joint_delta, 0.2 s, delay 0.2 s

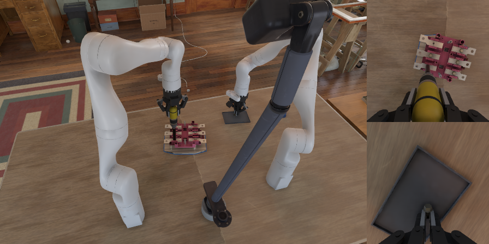R joints -23 49 -37 103 41 43 78, 517 -327 30, 0 0 -100, 92 40 0, 5. L joints 34 15 -7 99 3 66 -42, 367 80 261, 2 0 -100, 0 -100 0, 36. Camera -408 223 989, 68 -17 -71, -25 -97 -1

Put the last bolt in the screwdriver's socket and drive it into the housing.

R450481443496442535548495 L498496499497496506503464
